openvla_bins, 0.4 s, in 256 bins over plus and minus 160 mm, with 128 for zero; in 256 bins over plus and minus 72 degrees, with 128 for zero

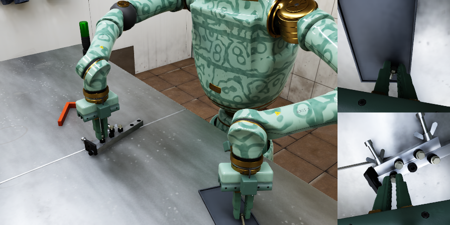R -199 63 987, 0 86 52, 79 -32 53, 9. L 170 232 772, 1 93 36, 100 -2 3, 13. Base. Camera 613, 0 -86 -51

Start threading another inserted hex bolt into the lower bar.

128 128 128 128 198 170 15 128 128 128 128 128 128 17 128 128 128
